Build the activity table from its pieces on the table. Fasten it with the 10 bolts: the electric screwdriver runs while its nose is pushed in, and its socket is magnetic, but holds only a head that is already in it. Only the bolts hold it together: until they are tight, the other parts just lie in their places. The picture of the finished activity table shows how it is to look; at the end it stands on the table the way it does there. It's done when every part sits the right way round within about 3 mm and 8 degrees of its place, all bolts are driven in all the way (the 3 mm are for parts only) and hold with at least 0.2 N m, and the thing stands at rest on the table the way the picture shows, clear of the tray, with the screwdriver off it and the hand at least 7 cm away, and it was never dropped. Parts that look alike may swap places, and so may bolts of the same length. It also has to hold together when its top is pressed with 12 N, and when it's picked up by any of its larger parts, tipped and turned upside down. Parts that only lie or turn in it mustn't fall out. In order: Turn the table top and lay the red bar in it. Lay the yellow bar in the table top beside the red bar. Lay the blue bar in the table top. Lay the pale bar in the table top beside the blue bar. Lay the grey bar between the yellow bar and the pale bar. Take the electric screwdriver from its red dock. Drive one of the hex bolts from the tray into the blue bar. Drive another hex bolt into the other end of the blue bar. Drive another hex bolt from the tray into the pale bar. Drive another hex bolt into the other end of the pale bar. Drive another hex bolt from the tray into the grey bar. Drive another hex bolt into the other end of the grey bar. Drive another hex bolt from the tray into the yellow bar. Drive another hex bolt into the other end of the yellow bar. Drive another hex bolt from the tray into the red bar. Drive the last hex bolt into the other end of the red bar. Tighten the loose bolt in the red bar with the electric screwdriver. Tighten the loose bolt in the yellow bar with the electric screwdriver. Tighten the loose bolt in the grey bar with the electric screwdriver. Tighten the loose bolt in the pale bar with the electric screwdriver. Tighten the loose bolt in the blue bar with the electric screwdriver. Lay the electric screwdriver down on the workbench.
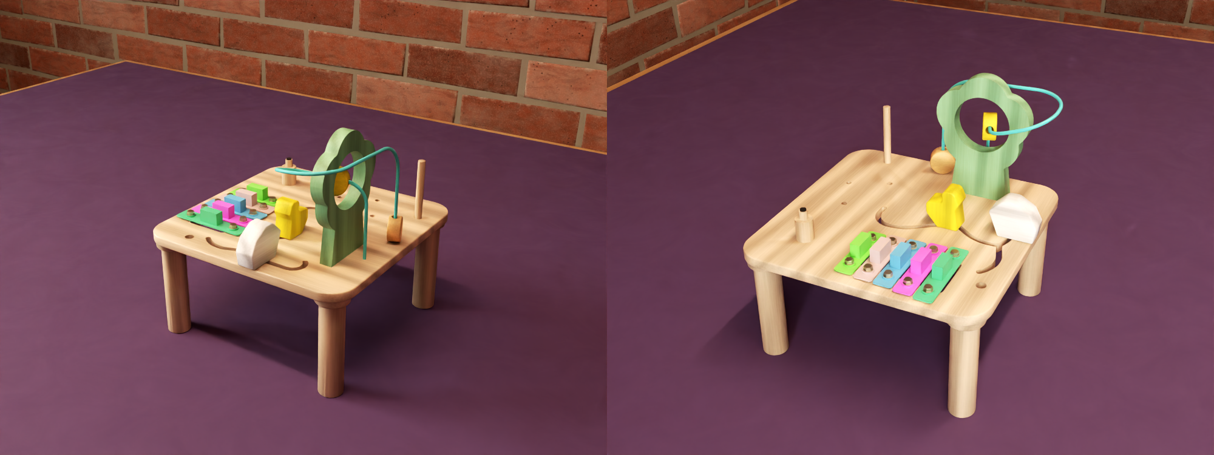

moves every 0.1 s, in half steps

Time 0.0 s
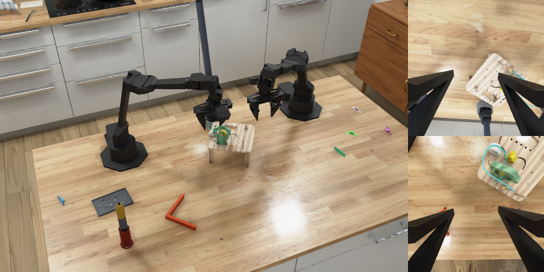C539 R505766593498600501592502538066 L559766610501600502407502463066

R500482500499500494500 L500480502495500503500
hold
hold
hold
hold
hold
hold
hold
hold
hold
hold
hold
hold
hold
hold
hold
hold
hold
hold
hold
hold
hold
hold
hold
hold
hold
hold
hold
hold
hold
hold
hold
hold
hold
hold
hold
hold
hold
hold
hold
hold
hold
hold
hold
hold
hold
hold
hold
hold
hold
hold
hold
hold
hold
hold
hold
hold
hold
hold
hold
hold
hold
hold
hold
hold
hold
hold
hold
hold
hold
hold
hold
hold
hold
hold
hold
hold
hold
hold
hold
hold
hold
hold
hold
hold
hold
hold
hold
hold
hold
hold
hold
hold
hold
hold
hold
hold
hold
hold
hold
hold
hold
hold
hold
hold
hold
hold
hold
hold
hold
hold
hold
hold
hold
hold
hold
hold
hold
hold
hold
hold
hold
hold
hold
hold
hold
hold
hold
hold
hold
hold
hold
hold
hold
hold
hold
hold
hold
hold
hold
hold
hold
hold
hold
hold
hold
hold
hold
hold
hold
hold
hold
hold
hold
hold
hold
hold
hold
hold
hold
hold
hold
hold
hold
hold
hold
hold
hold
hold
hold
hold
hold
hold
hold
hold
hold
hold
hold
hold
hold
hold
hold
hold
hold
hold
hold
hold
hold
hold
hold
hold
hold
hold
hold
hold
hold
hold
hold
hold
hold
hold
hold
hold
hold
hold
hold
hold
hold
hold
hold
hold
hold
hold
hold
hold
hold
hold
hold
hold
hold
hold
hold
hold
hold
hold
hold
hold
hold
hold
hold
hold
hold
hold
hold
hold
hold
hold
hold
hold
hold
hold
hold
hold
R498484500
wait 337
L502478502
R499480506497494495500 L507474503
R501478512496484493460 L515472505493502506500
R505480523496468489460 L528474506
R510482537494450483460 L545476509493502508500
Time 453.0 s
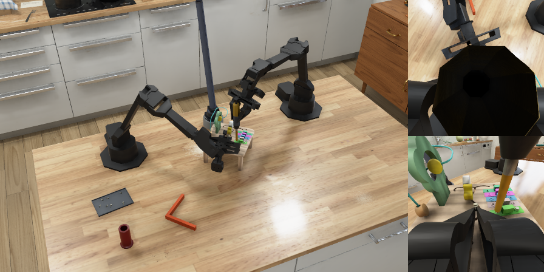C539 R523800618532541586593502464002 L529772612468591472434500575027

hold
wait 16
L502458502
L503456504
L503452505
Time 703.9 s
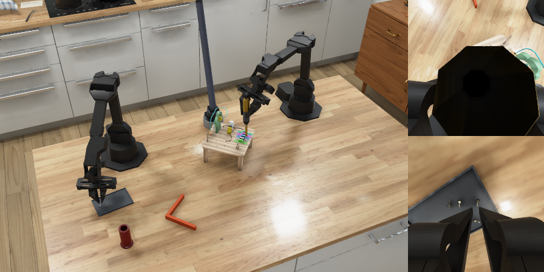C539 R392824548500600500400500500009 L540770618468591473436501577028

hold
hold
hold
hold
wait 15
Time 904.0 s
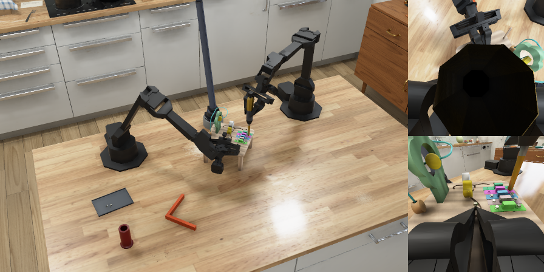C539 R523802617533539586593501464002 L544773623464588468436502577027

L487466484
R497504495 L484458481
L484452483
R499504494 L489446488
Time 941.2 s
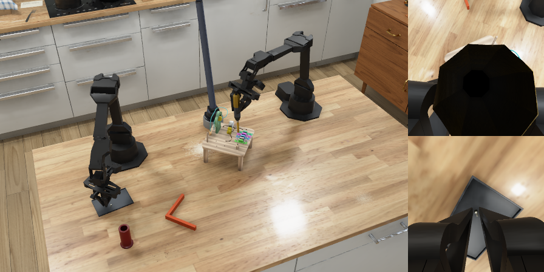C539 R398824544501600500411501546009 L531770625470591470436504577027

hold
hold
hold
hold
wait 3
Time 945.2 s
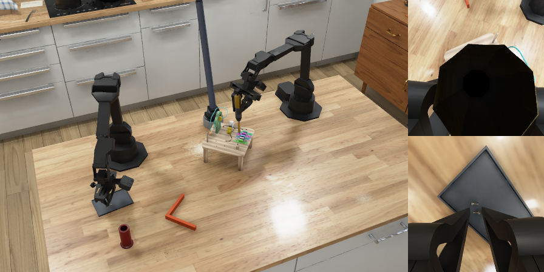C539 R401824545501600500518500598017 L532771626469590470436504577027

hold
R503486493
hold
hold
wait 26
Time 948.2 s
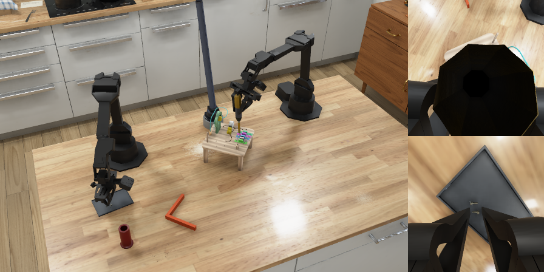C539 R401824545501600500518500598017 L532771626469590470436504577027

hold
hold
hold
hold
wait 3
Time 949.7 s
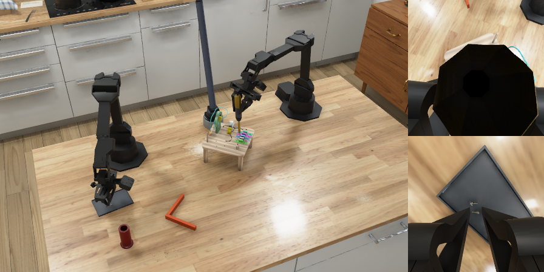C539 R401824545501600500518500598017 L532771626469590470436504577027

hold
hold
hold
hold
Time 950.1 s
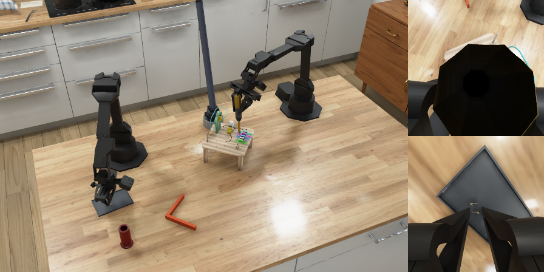C539 R401824545501600500518500598017 L532771626469590470436504577027

hold
hold
hold
hold
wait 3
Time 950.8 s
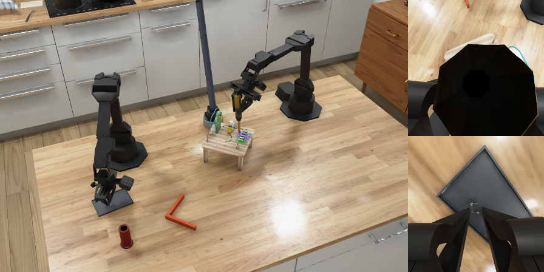C539 R401824545501600500518500598017 L532771626469590470436504577027

hold
hold
hold
hold
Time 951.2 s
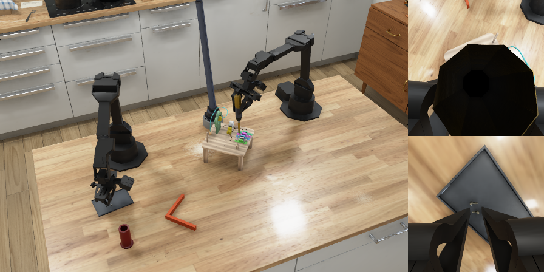C539 R401824545501600500518500598017 L532771626469590470436504577027

hold
hold
hold
hold
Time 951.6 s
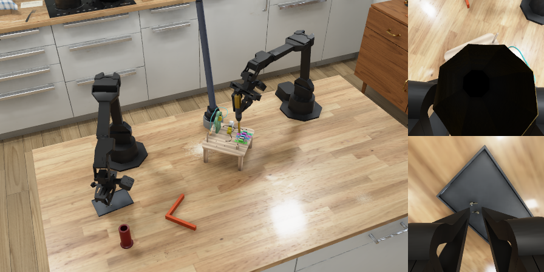C539 R401824545501600500518500598017 L532771626469590470436504577027

hold
hold
hold
hold
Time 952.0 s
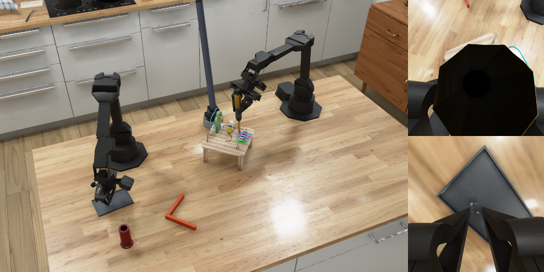C539 R401824545501600500518500598017 L532771626469590470436504577027

hold
hold
R503494493 L501468496
R505502497 L503470495
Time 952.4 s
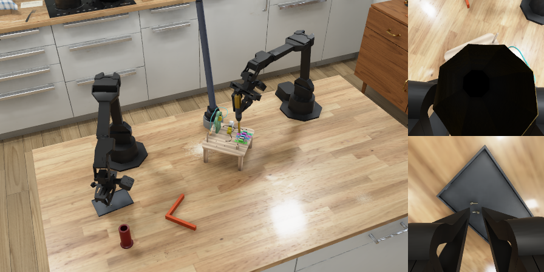C539 R401824545501600500518500598017 L532771626469590470436504577027

R506510499 L503472495
R508516498
R506514499 L504474497
R504510497 L504474497
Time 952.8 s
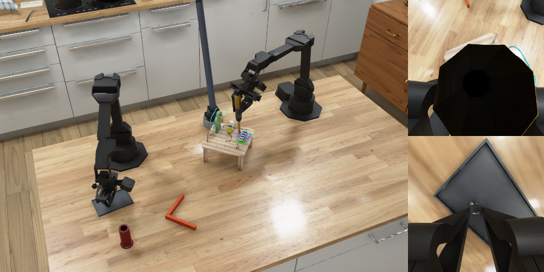C539 R402826545501600499518501598017 L532772626469590470436504577027

hold
R502502498498500500483 L503472495
L503474495
R502498498
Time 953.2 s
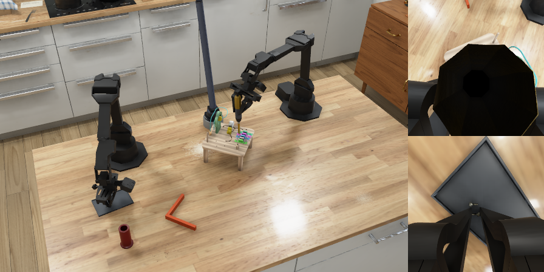C539 R402827545501600499518501598011 L532772626469590470436504577027

R502496498 L503476495
R504492497
R506490501
R509488502
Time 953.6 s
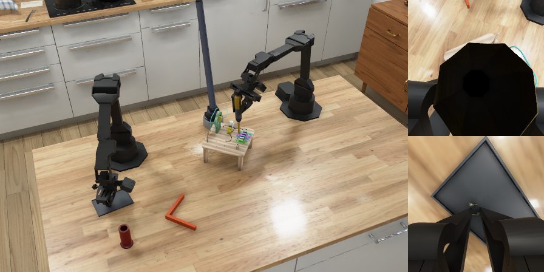C539 R402827545500600499518501598011 L532772626469590470436504577027

R511486506
hold
hold
R504488497496500499515
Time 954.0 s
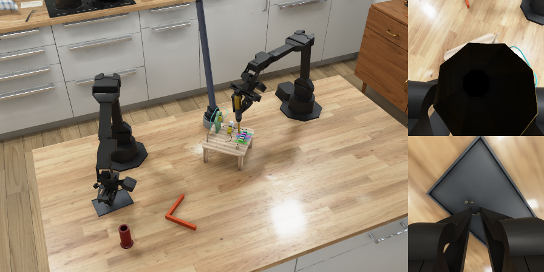C539 R403827547500600500518500598012 L532772626469590470436504577027

R504488497496500499506
hold
hold
hold
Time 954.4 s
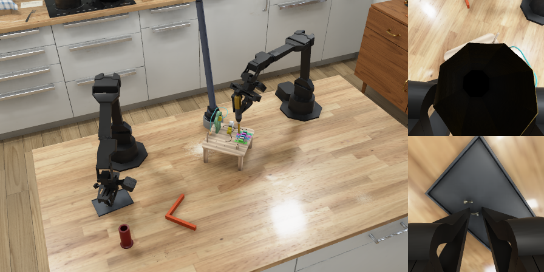C539 R403827547501600500518500598017 L532772626469590470436504577027

hold
hold
hold
hold
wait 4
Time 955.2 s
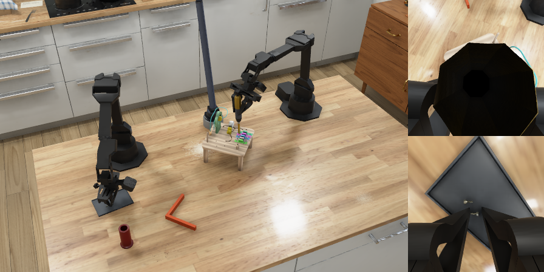C539 R403827547501600500518500598017 L532772626469590470436504577027

hold
hold
hold
hold
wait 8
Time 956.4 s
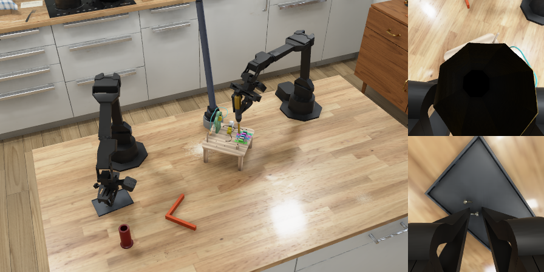C539 R403827547501600500518500598017 L532772626469590470436504577027

hold
hold
hold
hold
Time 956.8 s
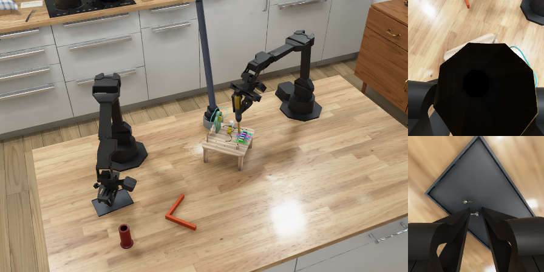C539 R403827547501600500518500598017 L532772626469590470436504577027

hold
hold
hold
hold
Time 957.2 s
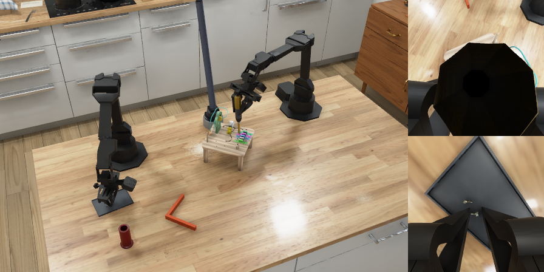C539 R403827547501600500518500598017 L532772626469590470436504577027

hold
hold
hold
hold
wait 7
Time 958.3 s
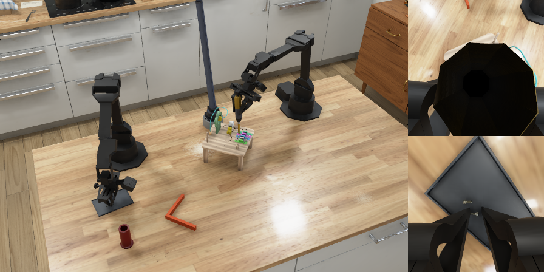C539 R403827547501600500518500598017 L532772626469590470436504577027

hold
hold
hold
hold
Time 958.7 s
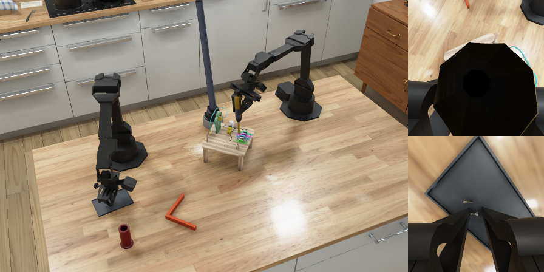C539 R403827547501600500518500598017 L532772626469590470436504577027

R502484489494500499500
R501480485
R503474483492502500500
R503468483
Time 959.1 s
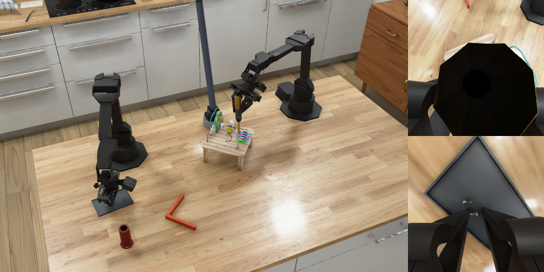C539 R403827547501600500518500598017 L532772626469590470436504577027

R502466481492508500500
R500470482492516500492
R500478482494534499500
R498484482496550499500
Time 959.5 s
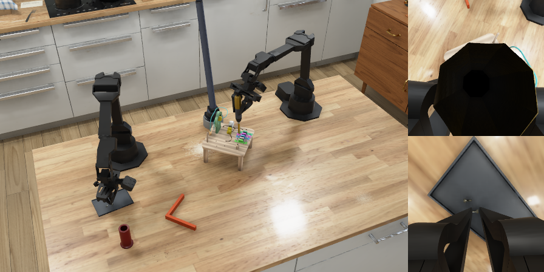C539 R403825547501600500526500597009 L532772626469590470436504577027

R498486482496568499500
R496488482496582499500
R496488482496594499500
R496488482498600498500
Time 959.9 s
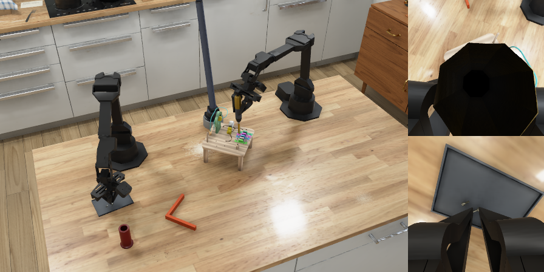C539 R403824546501600500564500577009 L532772626469590470436504577027

R496488480498602498500
R496488480498602498500
R496490480496598499500
R498490482496594499500
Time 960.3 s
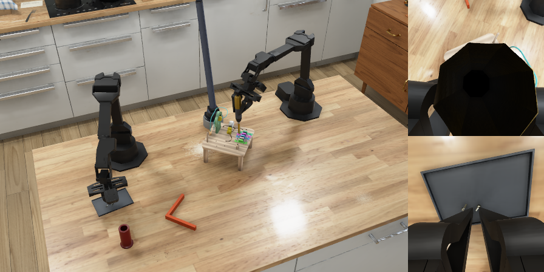C539 R403824545501600500595499530009 L532772626469590470436504577027

R498490482496582499500
R498490482496570499500
R498488482496550499500
R497488484496532499500
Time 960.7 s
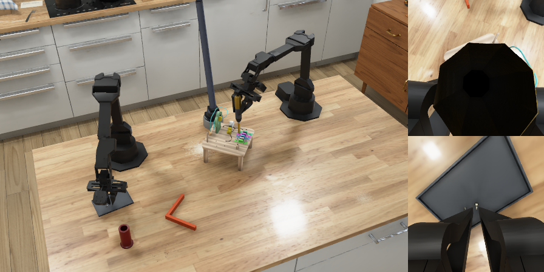C539 R403824545501600500599499489009 L532772626469590470436504577027

R497488484496518499500
hold
hold
hold
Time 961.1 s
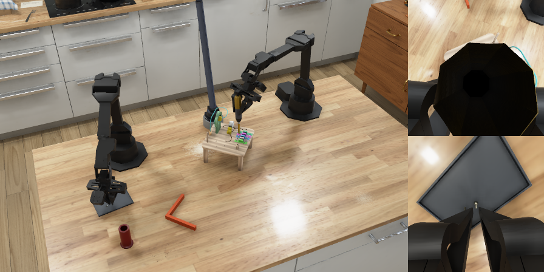C539 R403824545501600500598499482009 L532772626469590470436504577027

hold
hold
hold
hold
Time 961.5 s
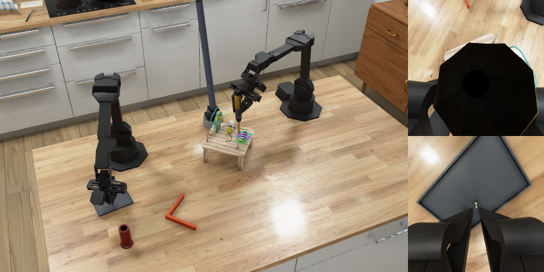C539 R403824545501600500598499482009 L532772626469590470436504577027

hold
hold
hold
hold
